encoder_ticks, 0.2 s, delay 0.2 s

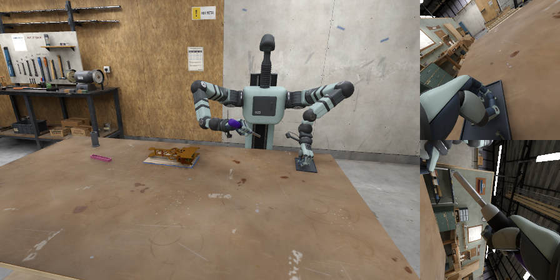R joints 119 38 20 98 -58 1 -106, 599 -105 195, 75 50 -43, -4 69 73, 0, tips 29 54 86, 17 30 59, 5 29 59, -8 26 55. L joints 119 39 42 126 42 38 3, 488 172 6, 12 -24 -96, -96 -26 -5, 0, tips 15 -33 90, 16 -43 92, 6 -37 54, -9 -36 48. Torso joints 598. Base. Camera 1588 -126 526, -93 -14 -34, -15 99 0
3406,2478,2274,3162,1383,2056,842,0,29,54,86,17,30,59,5,29,59,-8,26,55,3401,2496,2527,3482,2524,2485,2088,0,15,-33,90,16,-43,92,6,-37,54,-9,-36,48,598,0,0,2048

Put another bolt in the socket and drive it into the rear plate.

3409,2476,2273,3164,1386,2059,843,0,28,55,85,18,38,47,5,37,47,-8,35,43,3406,2497,2527,3483,2527,2481,2088,0,17,-45,83,19,-31,83,6,-37,54,-9,-36,48,598,0,0,2048
